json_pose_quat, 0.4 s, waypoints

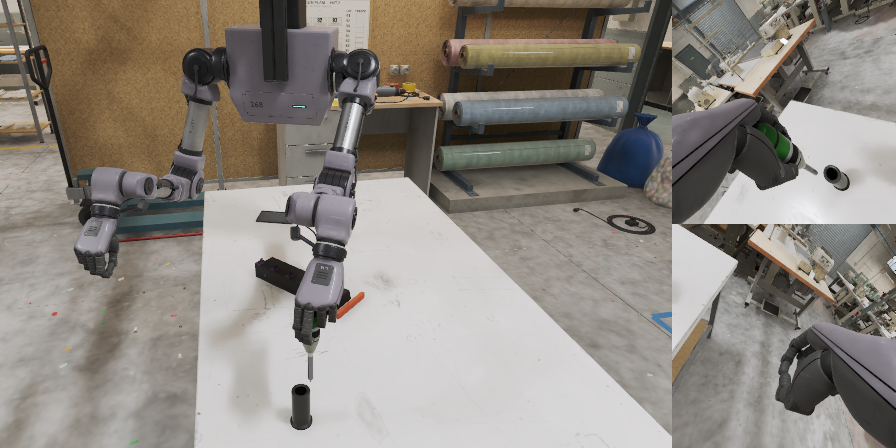R 500 -328 207, 0 0 -100, 100 0 0, 0, tips 16 41 108, 21 51 109, 5 44 70, -11 40 62, -27 38 56. L 681 194 256, 2 -2 -100, -99 15 -3, 29, tips 15 -24 124, 22 -68 125, 5 -68 125, -12 -43 56, -28 -40 51. Base. Camera 1366 326 831, -89 -11 -45, -13 99 2
{"right": {"position": [0.500, -0.328, 0.207], "rotation": [0.001, -0.706, -0.708, 0.000], "gripper": 0.000, "thumb": [0.016, 0.041, 0.108], "index": [0.021, 0.051, 0.109], "middle": [0.005, 0.044, 0.070], "ring": [-0.011, 0.040, 0.062], "little": [-0.027, 0.038, 0.056]}, "left": {"position": [0.681, 0.194, 0.256], "rotation": [0.002, -0.651, 0.759, -0.015], "gripper": 0.029, "thumb": [0.015, -0.024, 0.124], "index": [0.022, -0.068, 0.125], "middle": [0.005, -0.068, 0.125], "ring": [-0.012, -0.043, 0.056], "little": [-0.028, -0.040, 0.051]}, "base": [0.000, 0.000, 0.000]}

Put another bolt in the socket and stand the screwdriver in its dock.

{"right": {"rotation": [0.001, -0.705, -0.709, 0.001], "thumb": [0.016, 0.042, 0.107], "index": [0.021, 0.050, 0.108], "ring": [-0.012, 0.040, 0.062], "little": [-0.027, 0.038, 0.057]}, "left": {"position": [0.677, 0.176, 0.209], "gripper": 0.014, "thumb": [0.019, -0.056, 0.113], "index": [0.022, -0.052, 0.121], "middle": [0.004, -0.051, 0.118]}}
